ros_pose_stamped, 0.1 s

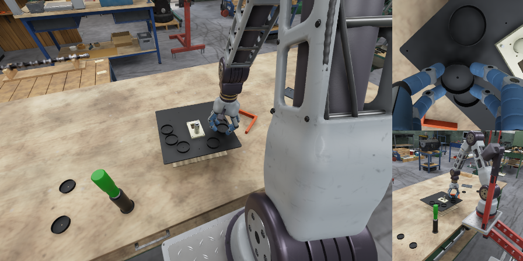R 686 -108 115, 0 0 -100, 67 74 0, 35, tips 19 -25 146, 18 26 146, -18 26 146, -18 -26 146. Base. Head -21 48. Camera 287 162 614, 63 -24 -74, -36 -93 0
pose: {position: {x: 0.6861, y: -0.1076, z: 0.1149}, orientation: {x: 0.358, y: 0.934, z: 0.002, w: 0.001}}
gripper: {position: 0.0350}
thumb: {thumb_x: 0.0189, thumb_y: -0.0254, thumb_z: 0.1463}
index: {index_x: 0.0184, index_y: 0.0256, index_z: 0.1459}
middle: {middle_x: -0.0184, middle_y: 0.0257, middle_z: 0.1458}
ring: {ring_x: -0.0184, ring_y: -0.0258, ring_z: 0.1458}
base: {forward: 0.0000, left: 0.0000, turn_left: 0.000}
head: {pan: -0.365, tilt: 0.838}

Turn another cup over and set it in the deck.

pose: {position: {x: 0.6821, y: -0.1039, z: 0.1139}, orientation: {x: 0.359, y: 0.933, z: 0.002, w: 0.000}}
gripper: {position: 0.0205}
thumb: {thumb_x: 0.0187, thumb_y: -0.0173, thumb_z: 0.1443}
index: {index_x: 0.0184, index_y: 0.0144, index_z: 0.1428}
middle: {middle_x: -0.0184, middle_y: 0.0144, middle_z: 0.1427}
ring: {ring_x: -0.0184, ring_y: -0.0148, ring_z: 0.1429}
head: {pan: -0.367, tilt: 0.839}
